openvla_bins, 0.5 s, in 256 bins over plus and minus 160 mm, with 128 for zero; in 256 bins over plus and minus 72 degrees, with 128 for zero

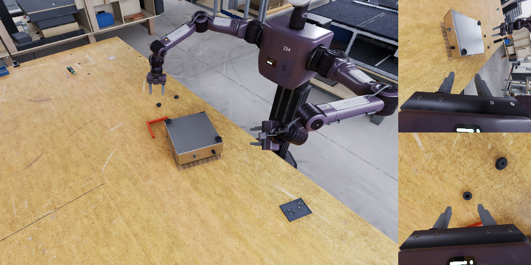R -261 -249 1513, -10 76 64, 100 8 5, 62. L 225 17 1013, -48 5 88, 3 -100 8, 48. Base. Camera 1748, 0 -71 -70

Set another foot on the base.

130 156 156 135 134 122 144 128 128 128 128 128 128 112 128 128 128
